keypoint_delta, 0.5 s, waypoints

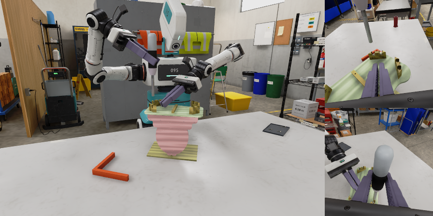R -29 35 761, 81 56 -18, -22 1 -97, 32. L 7 208 811, -69 50 -52, -60 0 80, 4. Base. Camera 409, 0 27 96, 100 0 0

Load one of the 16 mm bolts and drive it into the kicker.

R499477502494499467508498529 L552454513497506513508514505 B500500500
